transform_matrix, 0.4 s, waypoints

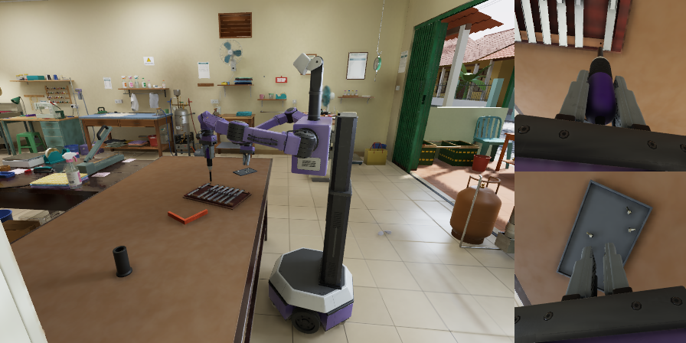R 523 -259 59, 0 35 -94, 100 -1 0, 14. L 620 86 199, 0 -1 -100, 97 -24 0, 30. Base. Camera -65 1325 581, 29 -90 -33, -95 -30 0
right matrix: 0.005 1.000 0.005 0.523 0.937 -0.006 0.348 -0.259 0.348 0.002 -0.937 0.059; gripper: 0.014
left matrix: 0.236 0.972 -0.001 0.620 0.972 -0.236 -0.014 0.086 -0.014 0.002 -1.000 0.199; gripper: 0.030
base: 0.000 0.000 0.000

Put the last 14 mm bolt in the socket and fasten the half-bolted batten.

right matrix: 0.005 1.000 0.004 0.523 0.938 -0.007 0.348 -0.259 0.348 0.002 -0.938 0.059; gripper: 0.015
left matrix: 0.236 0.972 0.000 0.619 0.972 -0.236 -0.014 0.092 -0.013 0.003 -1.000 0.197; gripper: 0.000
